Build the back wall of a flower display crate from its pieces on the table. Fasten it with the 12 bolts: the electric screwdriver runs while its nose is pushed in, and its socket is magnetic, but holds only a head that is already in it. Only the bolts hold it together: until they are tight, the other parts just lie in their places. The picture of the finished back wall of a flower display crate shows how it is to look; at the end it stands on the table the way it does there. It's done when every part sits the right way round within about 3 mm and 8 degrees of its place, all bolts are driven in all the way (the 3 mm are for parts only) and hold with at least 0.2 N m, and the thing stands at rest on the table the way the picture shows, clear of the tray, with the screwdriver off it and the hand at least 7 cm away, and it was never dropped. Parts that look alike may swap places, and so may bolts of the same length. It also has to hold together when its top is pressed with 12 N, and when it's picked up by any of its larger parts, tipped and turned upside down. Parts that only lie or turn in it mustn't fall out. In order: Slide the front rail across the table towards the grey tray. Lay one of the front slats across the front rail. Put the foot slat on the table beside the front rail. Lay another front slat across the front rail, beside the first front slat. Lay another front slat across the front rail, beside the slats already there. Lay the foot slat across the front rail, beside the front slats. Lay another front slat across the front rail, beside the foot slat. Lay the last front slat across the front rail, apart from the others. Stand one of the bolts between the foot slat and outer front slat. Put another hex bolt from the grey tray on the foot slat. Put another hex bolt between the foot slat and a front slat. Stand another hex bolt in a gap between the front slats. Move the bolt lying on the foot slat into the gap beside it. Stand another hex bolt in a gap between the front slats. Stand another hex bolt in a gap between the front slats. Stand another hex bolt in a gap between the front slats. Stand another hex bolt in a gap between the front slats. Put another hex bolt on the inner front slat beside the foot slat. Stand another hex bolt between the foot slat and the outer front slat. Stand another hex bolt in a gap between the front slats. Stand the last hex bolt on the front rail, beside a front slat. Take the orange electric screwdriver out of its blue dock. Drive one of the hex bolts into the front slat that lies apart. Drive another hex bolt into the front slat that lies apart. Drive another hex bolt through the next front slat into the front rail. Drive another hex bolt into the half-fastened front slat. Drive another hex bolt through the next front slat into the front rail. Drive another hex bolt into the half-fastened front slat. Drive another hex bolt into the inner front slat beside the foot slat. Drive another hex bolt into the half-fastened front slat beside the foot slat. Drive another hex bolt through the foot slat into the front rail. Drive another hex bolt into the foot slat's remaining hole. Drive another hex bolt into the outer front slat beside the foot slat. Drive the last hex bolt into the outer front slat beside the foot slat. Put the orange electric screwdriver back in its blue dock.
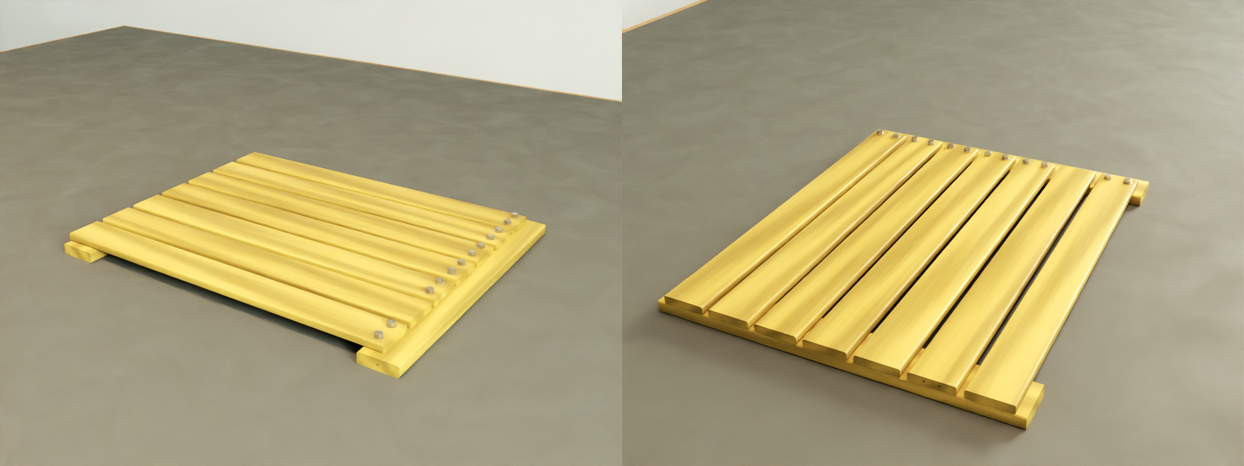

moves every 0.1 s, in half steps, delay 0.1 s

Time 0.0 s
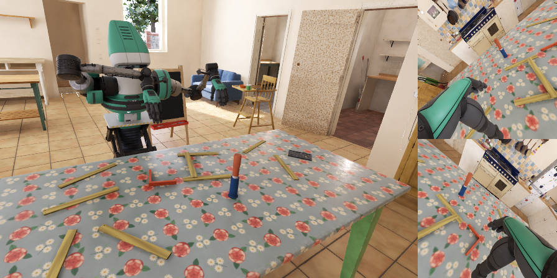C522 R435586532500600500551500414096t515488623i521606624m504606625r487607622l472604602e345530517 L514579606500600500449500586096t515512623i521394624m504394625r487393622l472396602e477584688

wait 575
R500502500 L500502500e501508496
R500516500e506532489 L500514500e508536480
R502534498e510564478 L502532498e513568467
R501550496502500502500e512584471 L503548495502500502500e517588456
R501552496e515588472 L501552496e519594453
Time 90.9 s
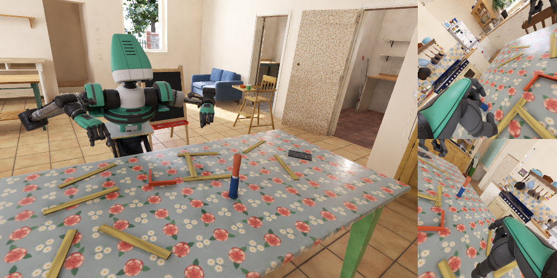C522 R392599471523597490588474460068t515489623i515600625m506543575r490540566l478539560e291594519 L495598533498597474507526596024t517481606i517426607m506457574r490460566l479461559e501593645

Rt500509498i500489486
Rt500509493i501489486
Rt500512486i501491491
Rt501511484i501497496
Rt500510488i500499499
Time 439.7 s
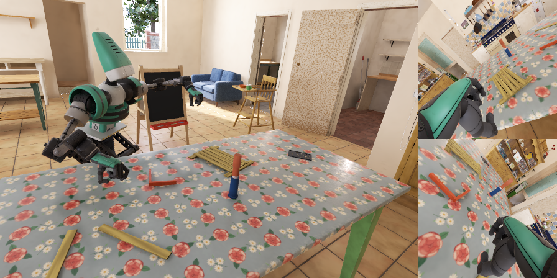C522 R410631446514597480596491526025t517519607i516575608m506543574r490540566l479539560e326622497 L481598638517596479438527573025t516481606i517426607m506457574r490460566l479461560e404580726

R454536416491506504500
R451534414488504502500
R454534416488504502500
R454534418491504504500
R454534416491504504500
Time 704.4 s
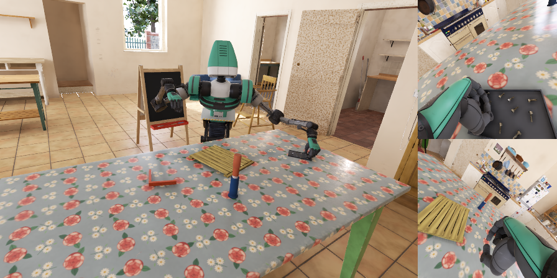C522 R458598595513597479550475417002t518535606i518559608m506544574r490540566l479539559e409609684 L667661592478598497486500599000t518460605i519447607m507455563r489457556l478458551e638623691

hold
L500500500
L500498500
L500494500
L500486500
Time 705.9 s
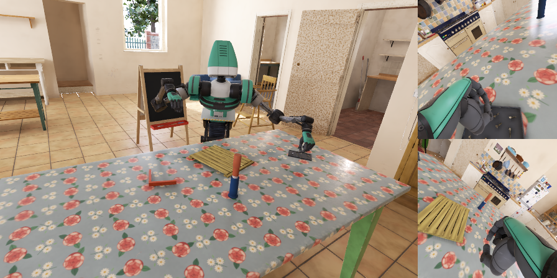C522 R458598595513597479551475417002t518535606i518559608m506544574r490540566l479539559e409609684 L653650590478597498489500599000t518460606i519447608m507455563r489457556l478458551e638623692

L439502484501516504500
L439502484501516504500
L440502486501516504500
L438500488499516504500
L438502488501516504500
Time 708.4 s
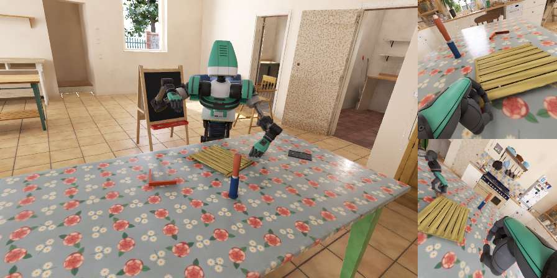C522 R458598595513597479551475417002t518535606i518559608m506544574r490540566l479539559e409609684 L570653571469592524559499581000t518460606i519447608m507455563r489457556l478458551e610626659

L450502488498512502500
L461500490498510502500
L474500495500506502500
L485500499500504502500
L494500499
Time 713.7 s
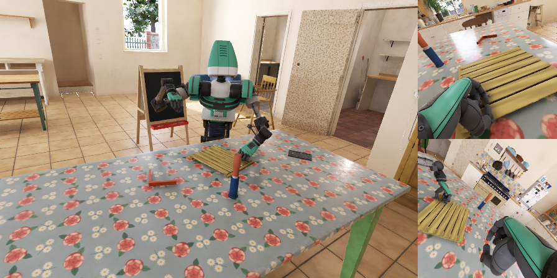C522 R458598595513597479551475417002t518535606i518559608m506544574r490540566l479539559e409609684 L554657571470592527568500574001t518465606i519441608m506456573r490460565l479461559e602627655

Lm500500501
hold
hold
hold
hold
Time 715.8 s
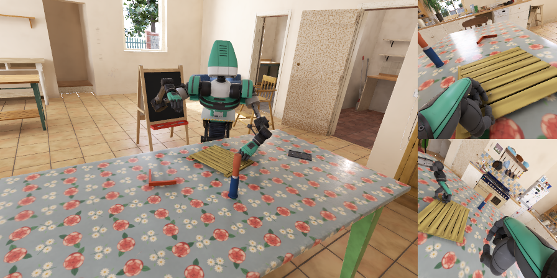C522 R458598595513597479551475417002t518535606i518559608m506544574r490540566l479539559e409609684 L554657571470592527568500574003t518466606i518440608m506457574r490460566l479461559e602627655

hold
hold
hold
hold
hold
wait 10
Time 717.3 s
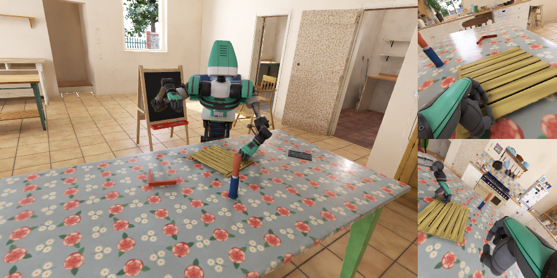C522 R458598595513597479551475417002t518535606i518559608m506544574r490540566l479539559e409609684 L554657571470592527568500574003t518466606i518440608m506457574r490460566l479461559e602627655

hold
hold
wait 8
L500498500
L500496500
L500488502
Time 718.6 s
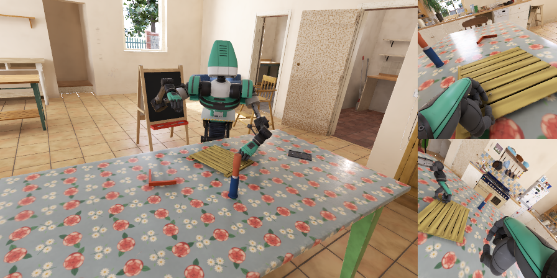C522 R458598595513597479551475417002t518535606i518559608m506544574r490540566l479539559e409609684 L554657571470592527568500574003t518466606i518440608m506457574r490460566l479461559e602627655

L502478502
L511472504500498498500t500499500i500501500
L526470509499492496500t500497499i501504499m500500499r500500499l500500499
L546476515501484494500t500494497i501506497m500500497r500500497l501500497
L567484519500478492500t500500501i500499500m500500501r500500501l500500501
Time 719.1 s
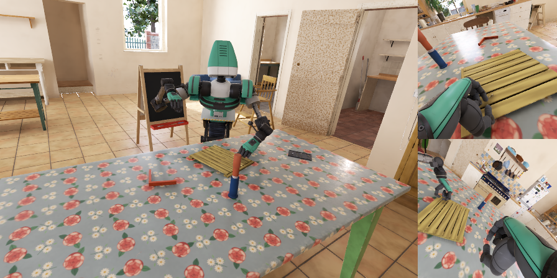C522 R458598595513597479550475417002t518535606i518559608m506544574r490540566l479539559e409609684 L557652572471592526566499575002t518465606i518441608m506457574r490460565l479461559e604626656

L586492521498474490500t500502501i500498501m500500501
L597498525498472488500m500500502r500500502l500500502
L601502526498470488500i500499501
L604500527498468488500
L604500527499468488500
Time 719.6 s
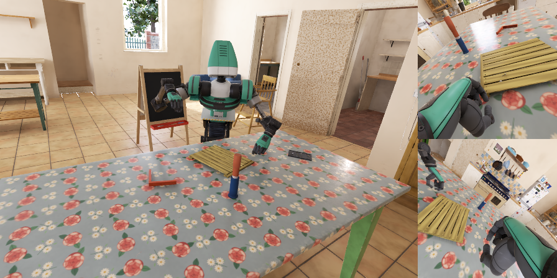C522 R458598595513597479551475417002t518535606i518559608m506544574r490540566l479539559e409609684 L580650577475595517545496589001t518465606i519441608m506457574r490460566l479461560e619629668

L602500530499470488500
L604502527499470488500e538496553
L603502525499468486500
L603502523499468486500
L603504523497468486500
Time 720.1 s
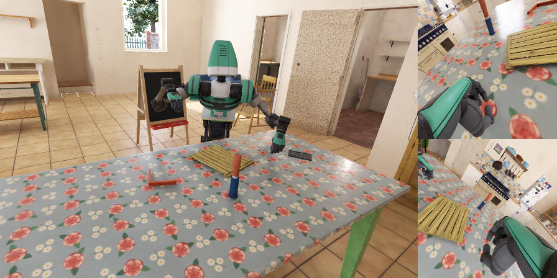C522 R458598595513597479551475417002t518535606i518559608m506544574r490540566l479539559e409609684 L605650584480598510519494598002t518465606i519441608m506457574r490460566l479461560e630628683

L603504525498468488500
L601504526499470488500
L601504526499470486500
L600502528499468486500
L592502528498470488500
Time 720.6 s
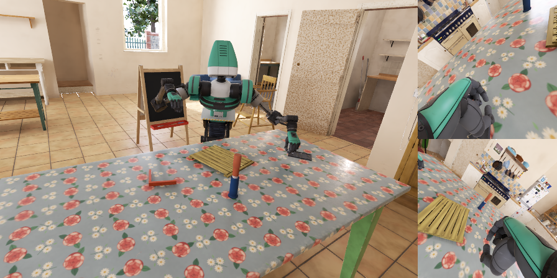C522 R458598595513597479551475417002t518535606i518559608m506544574r490540566l479539559e409609684 L636651591491600503486496599002t518465606i519441608m506457574r490460566l479461560e637625694

L580500522498474488500
L564502515500480490500
L544502507501486494500
L525502503499492496500
hold
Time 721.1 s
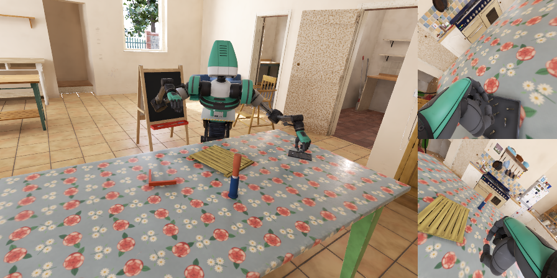C522 R458598595513597479551475417002t518535606i518559608m506544574r490540566l479539559e409609684 L656652595499600500465499594002t518465606i519441608m506457574r490460566l479461560e638624700

hold
hold
hold
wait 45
L498502500500498500500
L494506499500496500500
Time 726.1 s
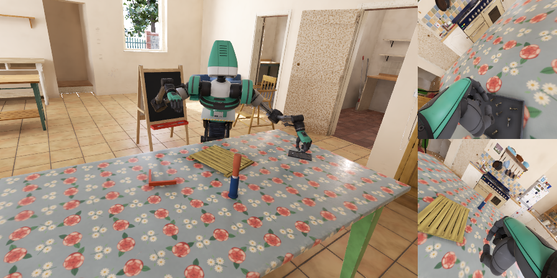C522 R458598595513597479551475417002t518535606i518559608m506544574r490540566l479539559e409609684 L657652596500600500464500593002t518465606i519441608m506457574r490460566l479461560e638624700

L489512498500494500500
L485520497500490500500
L483524495500490500500
L485522497500494500500
L491518498
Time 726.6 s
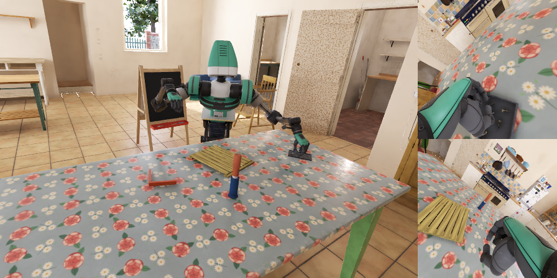C522 R458598595513597479551475417002t518535606i518559608m506544574r490540566l479539559e409609684 L653657595500600500457500590002t518465606i519441608m506457574r490460566l479461560e637626700

L498516500500498500500
L502514500
L500510500
L500504500
hold
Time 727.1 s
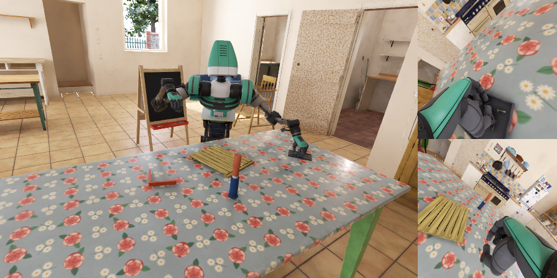C522 R458598595513597479551475417002t518535606i518559608m506544574r490540566l479539559e409609684 L653660594500600500456500590002t518465606i519441608m506457574r490460566l479461560e636628700

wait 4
Li499500499
hold
Li499500500
hold
hold
Lt500497499i500502499m500500499r500500499l500500499
Lt500495498i501504498m500500497r500500497l500500497
Lt500494497i501505497
Li501504498m500500497r500500497l501500497
Lt500497499m500500497r500500497l501499498
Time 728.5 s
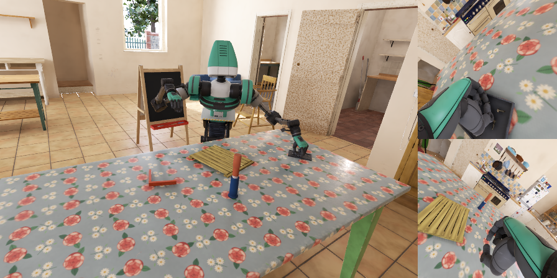C522 R458598595513597479551475417002t518535606i518559608m506544574r490540566l479539559e409609684 L653660595500600500456500590000t518461604i519445605m506457572r490460563l479461557e636628700

L500500500t500500501i500500501m500500497r500500497l501499498
Lt500498500i500502500m500500497r500500497l500500498
Lt500499501i500501501m500500497r500500497l500500498
L500502500t500497499i500503500m500500497l500500498
Lm500500497r500499498l500499498
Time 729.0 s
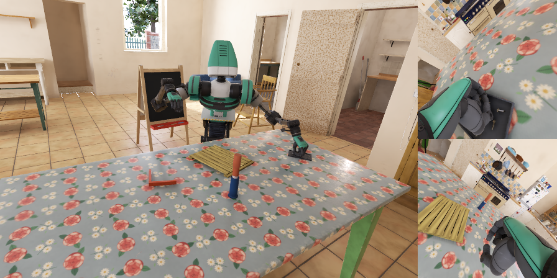C522 R458598595513597479551475417002t518535606i518559608m506544574r490540566l479539559e409609684 L653661595500600500456500590000t518459604i519447605m506457567r490460559l479460554e636628700

Lt501496499i501503500m500500497r500499498
Lm500499498l500499499
Lr500499499l500499499
Lt501496498i500503499m500499499
Lr499499499
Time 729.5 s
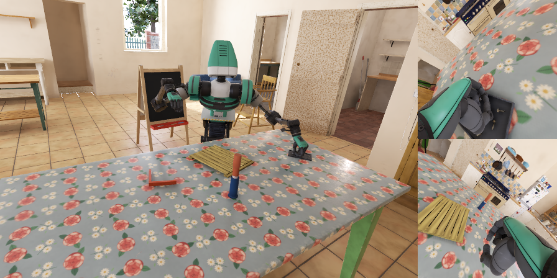C522 R458598595513597479551475417002t518535606i518559608m506544574r490540566l479539559e409609684 L653660595500600500456500590000t518459605i520448606m506456563r490459557l479458551e636628700

Lt500495498r499499499
Le485514495
Lr500499499
hold
hold
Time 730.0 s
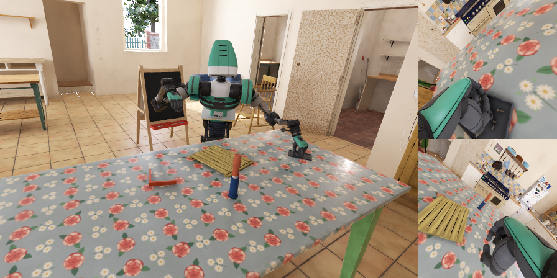C522 R458598595513597479550475417002t518535606i518559608m506544574r490540566l479539559e409609684 L653660595500600500456500590000t517458605i519448606m506455563r490458556l478458551e634630699

hold
hold
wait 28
Lt501496498l499500500
L500500500t501499499i500501500m500501503r500501502l500501501
L500496500t500504500i499496501m500502507r500502506l501501503
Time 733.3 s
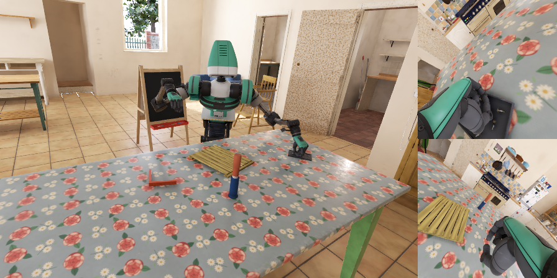C522 R458598595513597479550475417002t518535606i518559608m506544574r490540566l479539559e409609684 L653660595500600500456500590000t518458605i519448606m506455563r490457556l478458551e634630699

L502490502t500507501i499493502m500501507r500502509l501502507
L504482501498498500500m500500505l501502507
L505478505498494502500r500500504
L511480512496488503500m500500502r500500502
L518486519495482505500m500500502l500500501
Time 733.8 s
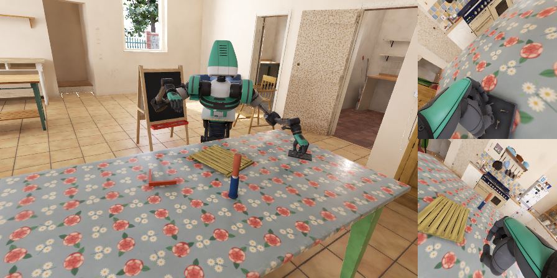C522 R458598595513597479551475417002t518535606i518559608m506544574r490540566l479539559e409609684 L654657595499600499454500589001t518465606i518441608m506457571r490460565l479461559e634629699

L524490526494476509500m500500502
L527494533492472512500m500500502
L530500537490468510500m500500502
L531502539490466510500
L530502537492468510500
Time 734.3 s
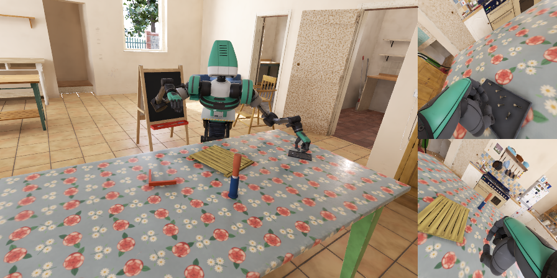C522 R458598595513597479551475417002t518535606i518559608m506544574r490540566l479539559e409609684 L661655603492599490433502574002t518466606i518441608m506457574r490460566l479461560e631632705

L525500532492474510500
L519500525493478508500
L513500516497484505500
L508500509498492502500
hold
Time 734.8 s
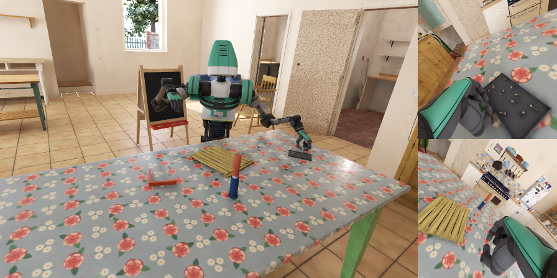C522 R458598595513597479551475417002t518535606i518559608m506544574r490540566l479539559e409609684 L666655609488598482419501559002t518466606i518441608m506457574r490460566l479461560e627636709

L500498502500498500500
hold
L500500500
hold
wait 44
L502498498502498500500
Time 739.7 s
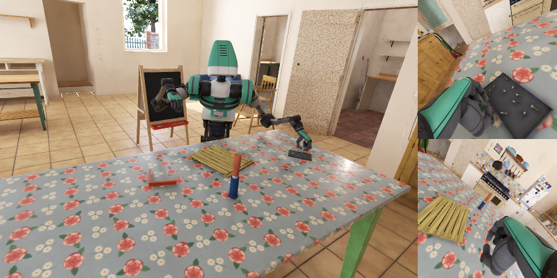C522 R458598595513597479551475417002t518535606i518559608m506544574r490540566l479539559e409609684 L666655609488598482418501558002t518466606i518441608m506457574r490460566l479461560e627637709

L501496494504496499500
L498496488507494496500
L496494482513490493500
L495492477514486491500
L494492473516484490500
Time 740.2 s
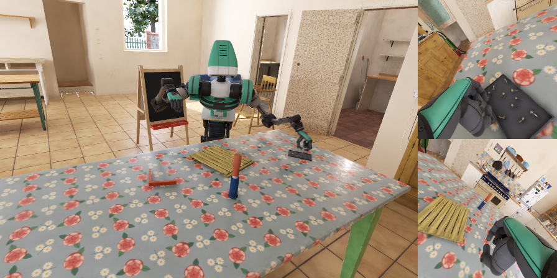C522 R458598595513597479550475417002t518535606i518559608m506544574r490540566l479539559e409609684 L666654607492599488415499553002t518466606i518441608m506457574r490460566l479461560e629635705

L495492477516486490500
L498490482512488491500
L499492488509492494500
L498494492505494497500
hold
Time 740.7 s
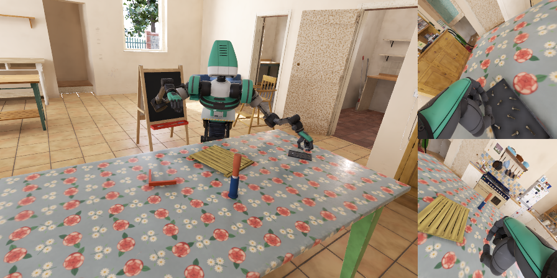C522 R458598595513597479551475417002t518535606i518559608m506544574r490540566l479539559e409609684 L665652602500600499410500543002t518466606i518441608m506457574r490460566l479461560e632631694

L500498498
hold
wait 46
L500500500
L497504496495502503500
L494510493485504507500
